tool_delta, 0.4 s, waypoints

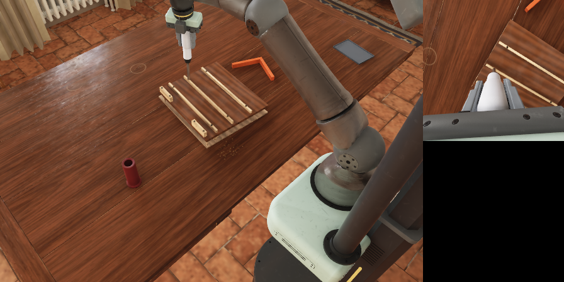R -87 747 1052, 3 99 11, 95 0 -30, 34. Base. Camera 963, 0 77 63, 100 0 0

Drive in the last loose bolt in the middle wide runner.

R499500507500500500490
